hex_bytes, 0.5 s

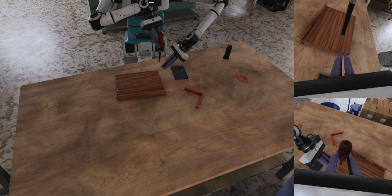R 87 670 1137, 41 71 -58, -82 0 -57, 29. L 123 856 1172, -67 73 -13, -48 -30 83, 8. Base. Camera 1693, 0 70 71, 100 0 0

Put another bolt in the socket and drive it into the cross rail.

8068018007F27FD80CFDE66F82C6F78554FC4A7EDF800800800
